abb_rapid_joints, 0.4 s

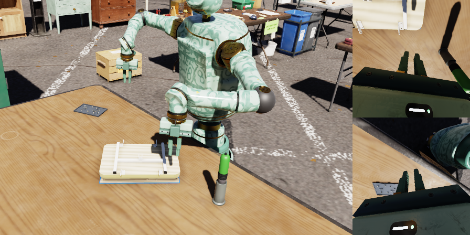R joints 111 77 -120 133 106 -90 23, 346 -326 131, 0 -1 -100, -86 50 0, 16. L joints 63 75 -55 107 109 -111 121, 454 443 162, 8 12 -99, -82 57 0, 16. Torso joints 293. Base. Camera 963 1350 849, -43 -77 -47, -89 46 6
T_ROB_R: MoveAbsJ [111.2,77.5,-119.7,133.4,105.7,-90.0,23.4], vmax, fine, tool0;
T_ROB_R: g_MoveTo 15.6;
T_ROB_L: MoveAbsJ [62.9,74.6,-55.5,107.2,109.4,-111.2,121.0], vmax, fine, tool0;
T_ROB_L: g_MoveTo 15.5;
Set_torso [293.4];
Set_base [0.0,0.0,0.0];

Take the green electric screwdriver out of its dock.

T_ROB_R: MoveAbsJ [111.2,77.4,-119.7,133.5,105.7,-90.1,23.5], vmax, fine, tool0;
T_ROB_L: MoveAbsJ [67.3,85.0,-51.4,107.2,125.8,-119.2,105.1], vmax, fine, tool0;
T_ROB_L: g_MoveTo 55.5;
Set_base [-0.1,-0.2,0.0];
